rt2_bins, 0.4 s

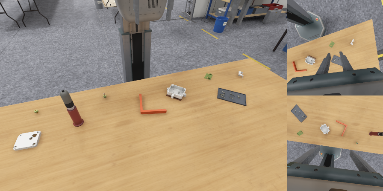R 406 -61 394, -1 0 -100, 0 -100 0, 128. L 410 388 338, 0 1 -100, 19 98 1, 38. Base. Camera 1032 -314 589, -69 23 -69, 32 95 0

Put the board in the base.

0 158 105 65 128 128 128 0 127 121 60 130 128 77 179 128 128 128
